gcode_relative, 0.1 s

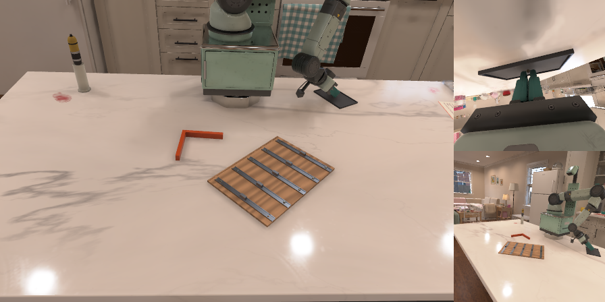R 0 388 25, -32 70 -64, -91 -40 2, 7. Camera 1155 -93 649, -78 5 -62, 3 100 4

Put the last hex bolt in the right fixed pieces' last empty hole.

G91 G1 X0.5 Y0.3 Z2.1 A-1.8 B2.0 C-2.1 S7.7
